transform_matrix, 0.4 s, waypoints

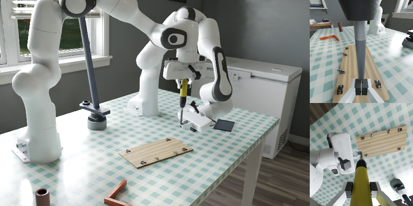R 438 109 294, 1 0 -100, -49 -87 0, 29. L 442 121 99, -40 -88 -26, -91 42 -1, 2. Camera 1085 -1031 635, -55 78 -31, 81 59 5
right matrix: 0.871 -0.491 0.011 0.438 -0.491 -0.871 -0.004 0.109 0.011 -0.002 -1.000 0.294; gripper: 0.029
left matrix: -0.115 -0.908 -0.402 0.442 -0.238 0.419 -0.876 0.121 0.964 -0.005 -0.265 0.099; gripper: 0.002

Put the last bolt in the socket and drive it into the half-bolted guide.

right matrix: 0.871 -0.491 0.010 0.438 -0.491 -0.871 -0.004 0.109 0.010 -0.002 -1.000 0.295; gripper: 0.000
left matrix: -0.116 -0.908 -0.402 0.442 -0.238 0.419 -0.877 0.121 0.964 -0.006 -0.264 0.099; gripper: 0.017
